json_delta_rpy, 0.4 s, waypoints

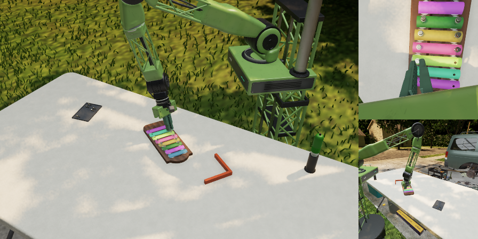R 530 172 30, -19 30 -93, 82 58 2, 8. Base. Camera 732 1566 1123, -14 -80 -59, -99 17 1

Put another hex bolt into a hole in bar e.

{"arm": {"position": {"x": -2.0, "y": 0.6, "z": -3.9}, "rotation": {"roll": 0.0, "pitch": 0.0, "yaw": -0.5}, "grip": 0.00}, "base": {"forward": -0.3, "left": 0.3, "turn_left": 0.0}}
